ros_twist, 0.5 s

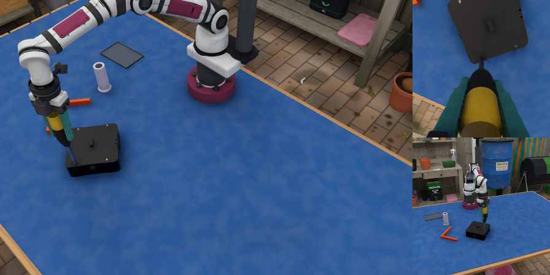R 547 -33 186, 7 4 -100, -44 90 1, 36. Camera 776 697 961, -47 -44 -77, -68 73 0

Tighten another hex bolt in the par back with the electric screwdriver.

twist: {linear: {x: -0.001, y: -0.001, z: -0.007}, angular: {x: 0.00, y: 0.00, z: 0.00}}
gripper: {position: 0.000}
